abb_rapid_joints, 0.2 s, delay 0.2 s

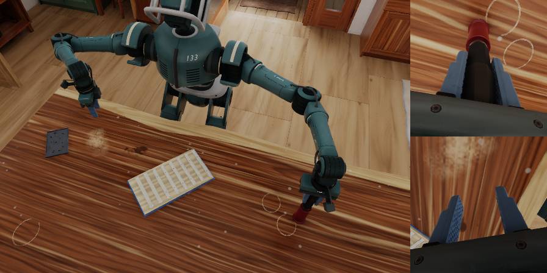R joints 86 74 -72 128 -82 101 121, 342 -297 170, 1 0 -100, -92 -39 -1, 41. L joints 96 68 -87 54 -93 98 -10, 467 601 164, 0 1 -100, 7 -100 -1, 28. Torso joints 299. Base. Camera 978 407 1072, -57 -20 -80, -32 95 -1
T_ROB_R: MoveAbsJ [85.8,74.5,-71.7,127.5,-82.0,101.5,120.7], vmax, fine, tool0;
T_ROB_R: g_MoveTo 41.4;
T_ROB_L: MoveAbsJ [96.2,67.9,-87.4,54.2,-93.4,98.0,-10.0], vmax, fine, tool0;
T_ROB_L: g_MoveTo 28.4;
Set_torso [299.3];
Set_base [0.0,0.0,0.0];

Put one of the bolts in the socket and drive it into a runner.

T_ROB_R: MoveAbsJ [82.4,75.8,-72.3,112.4,-87.6,100.0,82.1], vmax, fine, tool0;
T_ROB_R: g_MoveTo 80.0;
T_ROB_L: MoveAbsJ [95.8,67.8,-87.5,53.9,-93.0,97.7,-10.2], vmax, fine, tool0;
T_ROB_L: g_MoveTo 0.0;
Set_base [0.0,-0.1,0.0];
